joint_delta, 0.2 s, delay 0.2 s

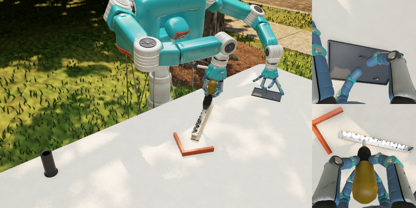R joints 71 34 -65 94 84 -97 -12, 427 -107 192, -13 -4 -99, 9 99 -5, 26, tips 0 -19 123, 20 0 122, 0 20 123, -19 0 123. L joints 39 65 -62 93 -113 68 117, 428 408 25, 4 5 -100, 19 98 5, 13, tips 0 13 112, 94 0 110, 0 -13 111, -96 0 109. Torso joints 493. Base. Camera 1002 -911 734, -64 56 -53, 66 75 0

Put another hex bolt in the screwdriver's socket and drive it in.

R475549505625445535564485t499524486i467497477m498466477r533496478 L500500500500500500500501t500500500i502500498m500500500r500500500 B500500500
